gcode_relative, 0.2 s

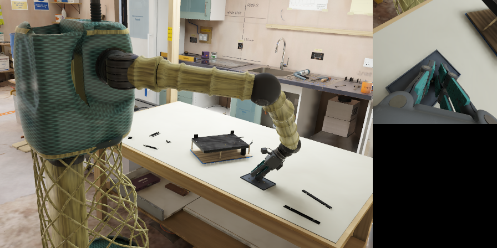R 679 -399 32, -37 47 -80, 79 61 0, 13. Base. Camera -456 -1370 800, 55 76 -34, 82 -57 4

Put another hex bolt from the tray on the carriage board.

G91 G1 X0.0 Y0.0 Z0.0 A0.3 B0.2 C0.1 S6.5
